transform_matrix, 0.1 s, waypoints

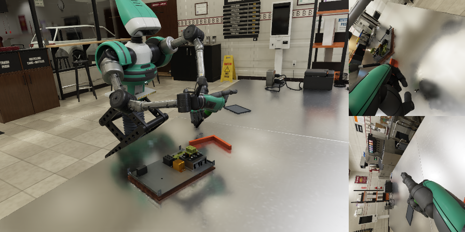R 646 -179 227, -18 96 20, 82 26 -51, 0, tips 66 95 80, 22 42 74, 5 40 73, -11 38 72, -29 45 75. L 503 -105 24, 23 -1 -97, 1 100 -1, 4, tips 18 -33 106, 18 -61 107, 7 -43 74, -10 -40 66, -22 -39 59. Base. Camera 1034 -1159 484, -51 80 -32, 85 52 -6
right matrix: 0.541 0.822 -0.177 0.646 -0.072 0.255 0.964 -0.179 0.838 -0.509 0.197 0.227; gripper: 0.000; thumb: 0.066 0.095 0.080; index: 0.022 0.042 0.074; middle: 0.005 0.040 0.073; ring: -0.011 0.038 0.072; little: -0.029 0.045 0.075
left matrix: -0.974 0.005 0.226 0.503 0.003 1.000 -0.012 -0.105 -0.226 -0.011 -0.974 0.024; gripper: 0.004; thumb: 0.018 -0.033 0.106; index: 0.018 -0.061 0.107; middle: 0.007 -0.043 0.074; ring: -0.010 -0.040 0.066; little: -0.022 -0.039 0.059
base: 0.000 0.000 0.000

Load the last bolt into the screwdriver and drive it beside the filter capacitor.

right matrix: 0.538 0.824 -0.178 0.646 -0.062 0.250 0.966 -0.180 0.841 -0.509 0.185 0.228; thumb: 0.064 0.095 0.080; index: 0.022 0.044 0.071; middle: 0.005 0.042 0.069; ring: -0.012 0.041 0.071; little: -0.029 0.045 0.074
left matrix: -0.997 -0.004 0.080 0.503 -0.004 1.000 0.001 -0.104 -0.080 0.000 -0.997 0.024; thumb: 0.018 -0.032 0.106; index: 0.019 -0.060 0.107; middle: 0.007 -0.044 0.073
